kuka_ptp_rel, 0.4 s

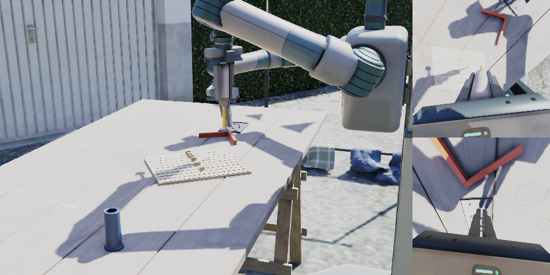R joints 80 40 -88 92 74 -102 152, 635 -326 30, -6 -30 -95, 98 -18 0, 6. L joints 116 15 -105 102 -67 78 42, 542 -1 225, 0 0 -100, -62 -78 0, 35. Torso joints 610. Base. Camera -41 1696 618, 34 -89 -29, -94 -35 -2

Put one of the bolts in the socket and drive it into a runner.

R: PTP_REL {A1 -0.51, A2 -0.31, A3 -0.12, A4 -0.37, A5 -0.40, A6 0.43, A7 0.05}
R: GRIP(7.8)
L: GRIP(0.0)
